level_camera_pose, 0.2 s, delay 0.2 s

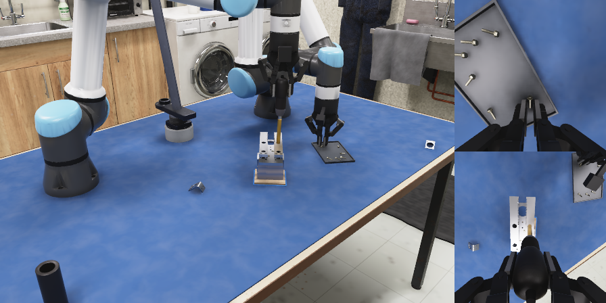R 143 331 1073, 0 100 -1, 100 0 -6, 35. L 311 564 1247, 0 100 0, -92 0 39, 8. Camera 592, -1 44 90, 100 1 0
R536583518500600499600500494035 L578641562500600500408500539008

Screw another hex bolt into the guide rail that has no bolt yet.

R536584518500600499600500494025 L578641562500600500408500539003
